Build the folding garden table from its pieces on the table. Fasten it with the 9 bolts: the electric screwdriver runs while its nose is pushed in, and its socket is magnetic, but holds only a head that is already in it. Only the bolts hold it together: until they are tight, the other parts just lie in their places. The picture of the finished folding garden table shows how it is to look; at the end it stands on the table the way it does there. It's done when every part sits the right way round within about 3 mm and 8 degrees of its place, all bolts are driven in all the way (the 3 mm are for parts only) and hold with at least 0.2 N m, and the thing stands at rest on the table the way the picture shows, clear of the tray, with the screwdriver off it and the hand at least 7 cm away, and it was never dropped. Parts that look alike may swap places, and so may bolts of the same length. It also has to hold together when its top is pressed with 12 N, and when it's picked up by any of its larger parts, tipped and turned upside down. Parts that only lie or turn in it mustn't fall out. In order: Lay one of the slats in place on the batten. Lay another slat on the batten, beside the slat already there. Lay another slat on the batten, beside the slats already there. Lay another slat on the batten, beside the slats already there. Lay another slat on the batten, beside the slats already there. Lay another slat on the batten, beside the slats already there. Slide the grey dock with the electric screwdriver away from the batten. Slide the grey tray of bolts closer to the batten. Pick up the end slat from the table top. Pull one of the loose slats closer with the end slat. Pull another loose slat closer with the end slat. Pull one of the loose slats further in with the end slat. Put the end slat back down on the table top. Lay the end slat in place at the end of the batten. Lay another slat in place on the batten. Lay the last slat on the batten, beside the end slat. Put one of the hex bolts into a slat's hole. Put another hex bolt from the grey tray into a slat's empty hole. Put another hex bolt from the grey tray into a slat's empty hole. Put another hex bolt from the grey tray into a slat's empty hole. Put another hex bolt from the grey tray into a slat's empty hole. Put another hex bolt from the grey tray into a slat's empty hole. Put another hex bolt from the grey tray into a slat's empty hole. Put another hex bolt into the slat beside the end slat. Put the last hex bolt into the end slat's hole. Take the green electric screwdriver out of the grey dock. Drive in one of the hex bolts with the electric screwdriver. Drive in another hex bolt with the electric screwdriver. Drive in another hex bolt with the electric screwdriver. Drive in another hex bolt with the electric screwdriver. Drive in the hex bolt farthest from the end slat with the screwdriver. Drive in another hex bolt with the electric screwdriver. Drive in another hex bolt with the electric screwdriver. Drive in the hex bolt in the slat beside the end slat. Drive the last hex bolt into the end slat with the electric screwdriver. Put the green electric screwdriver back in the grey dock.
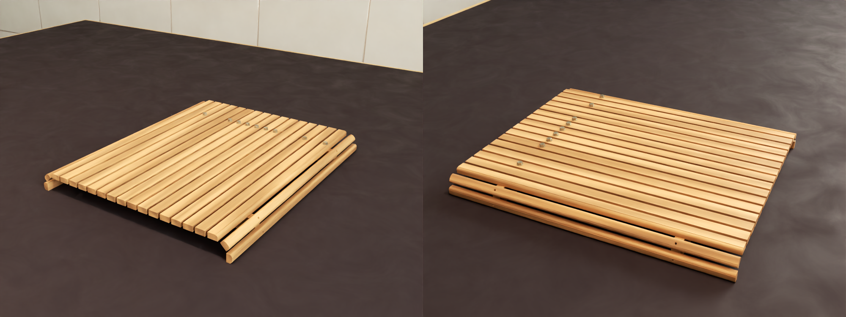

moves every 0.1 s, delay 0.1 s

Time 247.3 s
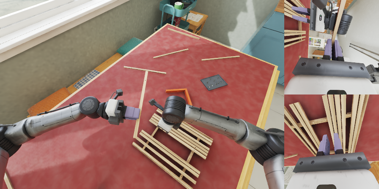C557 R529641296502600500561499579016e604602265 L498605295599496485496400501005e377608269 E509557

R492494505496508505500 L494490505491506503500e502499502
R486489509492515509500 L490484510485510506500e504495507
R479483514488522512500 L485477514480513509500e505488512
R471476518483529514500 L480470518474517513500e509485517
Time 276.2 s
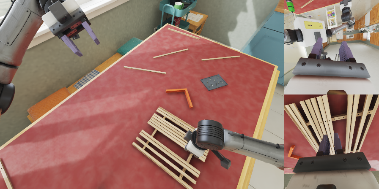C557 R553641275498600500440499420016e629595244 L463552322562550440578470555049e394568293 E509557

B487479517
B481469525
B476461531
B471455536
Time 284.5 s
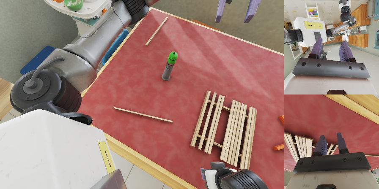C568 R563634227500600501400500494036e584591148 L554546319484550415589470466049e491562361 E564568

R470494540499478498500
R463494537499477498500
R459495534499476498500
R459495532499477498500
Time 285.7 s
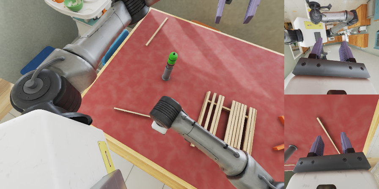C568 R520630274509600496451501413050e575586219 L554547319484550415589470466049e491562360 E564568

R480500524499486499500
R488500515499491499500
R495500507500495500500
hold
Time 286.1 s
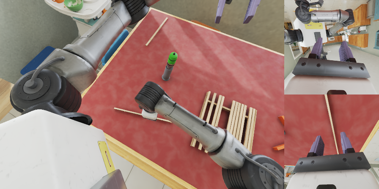C568 R511631285512599496472499404050e566584232 L554547319484550415589470466049e491562360 E564568

hold
hold
hold
hold
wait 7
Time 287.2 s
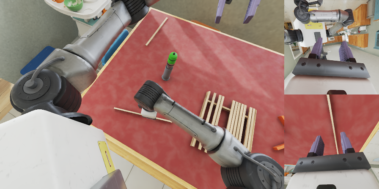C568 R511630285511599496473500404050e566584232 L554547319484550415589470466049e491562360 E564568

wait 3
R500501500500500500470
R502506499500500501500
R504514498500500503500
R508525496501500506500
R511534494502500508500
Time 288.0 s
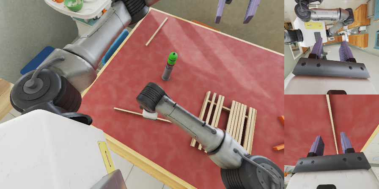C568 R512634285509600497473499404047e567586230 L554547319484550415589470466049e491562360 E564568

R510536494502500508500
R507533496502500506500
R504527499
R502521499
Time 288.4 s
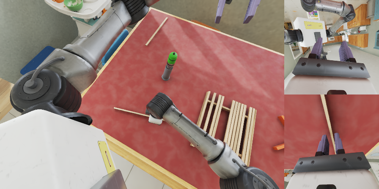C568 R516649283499600499473499404020e570595222 L554547319484550415589470466049e491562361 E564568

R500513500
R500507500
R500502500
hold
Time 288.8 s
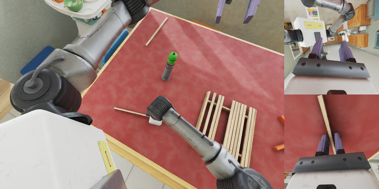C568 R516654283499600499473499404020e569598221 L554547319484550415589470466049e491562360 E564568

R500500500500500501480
hold
R500500500500500500500
hold
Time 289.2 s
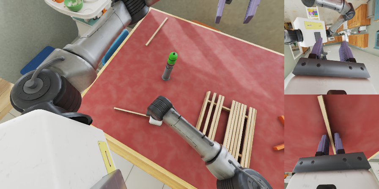C568 R516654283498600499473499404011e569599220 L554547319484550415589470466049e491562360 E564568

hold
hold
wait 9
R500497500
R500493500
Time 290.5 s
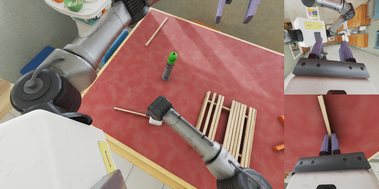C568 R516654283498600499473499404006e569598221 L554547319484550415589470466049e491562360 E564568

R502485500501500500500
R504478498502500499500e508485500
R510472496505501497500
R518468494508502494500
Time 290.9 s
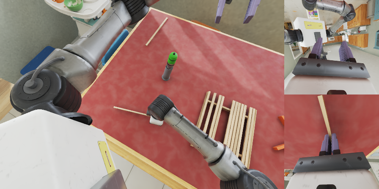C568 R517648282499600501473501404006e571595220 L554547319484550415589470466049e491563360 E564568

R530468491514504491500
R540471487519505488500
R546475486522506487500
R547478489523506487500
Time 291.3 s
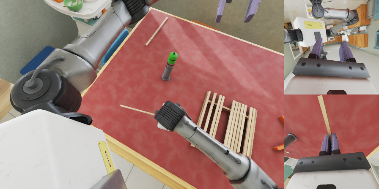C568 R528634279512597520470522407006e580585211 L554546319484550415589470466049e491562360 E564568

R548480494523505488500
R548482498522505488500
R551480499522505489500
R552478499522504489500
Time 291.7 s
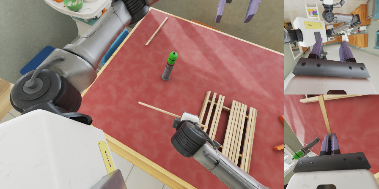C568 R548626275531582548470556423006e587582192 L554546319484550415589470466049e491562360 E564568

R551477496522504490500
R548477493521503490500
R546477487522503490500
R546476481523503490500e495507445
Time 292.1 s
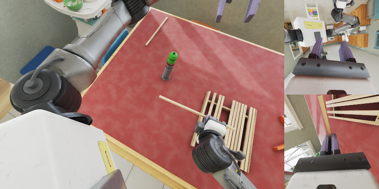C568 R572615273546555570478583449006e589583167 L554546319484550415589470466049e491562360 E564568

R540476474524502490500
R533476470523501491500
R522479468521501492500
R515480467520501492500
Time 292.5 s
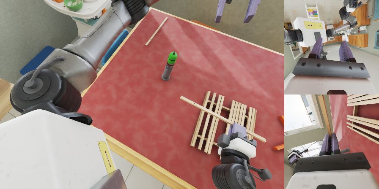C568 R587605262553523582489597480006e584588144 L554547319484550415589470466049e491562360 E564568

R508484472516501494500
R502490481510501496500e489505478
R500495491505500498500
R500498497502500499500
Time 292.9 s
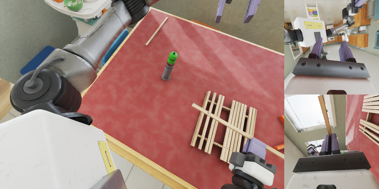C568 R590600252555503584497600498006e579591134 L554547319484550415589470466049e491562361 E564568

hold
R500500500
hold
hold
hold
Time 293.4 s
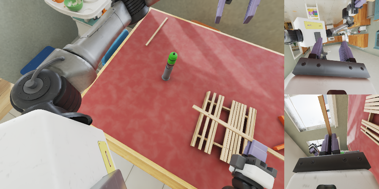C568 R590600251555501584498600500006e578591133 L554547319484550415589470466049e491562360 E564568

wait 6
E496499
E480497
E453493
E420488
E388483
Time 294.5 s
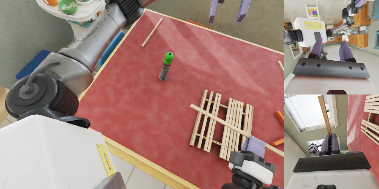C567 R589602253552501586498600500006e582594134 L550549320488550414590470469049e486565358 E560567

E364479
E349477
E346477
E354478
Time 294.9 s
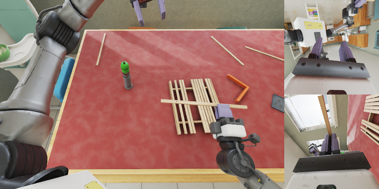C563 R574605291507501600498600499006e622596182 L509552333528550418594470514049e434567338 E531563

E372481
E401485
E436490
hold
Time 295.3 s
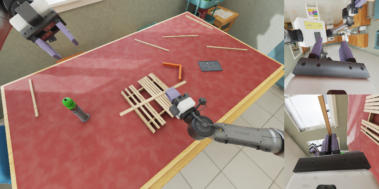C559 R528607319450501586499600498006e628598256 L451554317569550448570470564049e386569279 E498558

hold
hold
hold
hold
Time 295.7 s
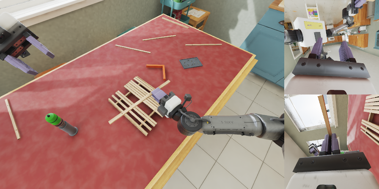C557 R514607322436501577499600498006e623599277 L438554307577550460558470575049e380570259 E491557

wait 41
R499500503500500499500 L501502503500498500480
R496499508499501496500 L502505509501495501500
R492496515498503489500 L504510519503490503500
R488494522496504479500 L507517531504483505500
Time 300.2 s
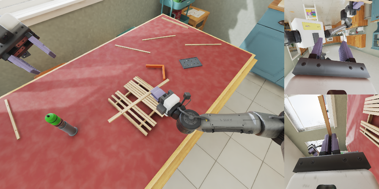C557 R512607324437505577503600497006e622598279 L438556310578551465555469578043e380570259 E491557

R485492529494504470500 L509522541506477506500
R482490533492504463500e461436538 L508525547507473506500
R479489534490502458500 L505524550509472505500e501503501
R479488536488500456500e444426528 L502523551511472505500
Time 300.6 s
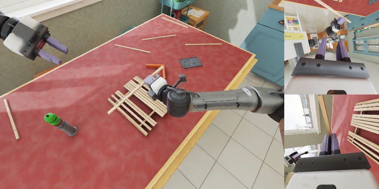C557 R505603337451537579547588488006e611579292 L441564327580559496529466589029e381570260 E491557

R480486536486498458500 L499520553514473505500
R482491532485496462500 L495522556517472505500
R485489526486495469500 L491517559521471505500
R489491518489495478500 L488511559525472505500
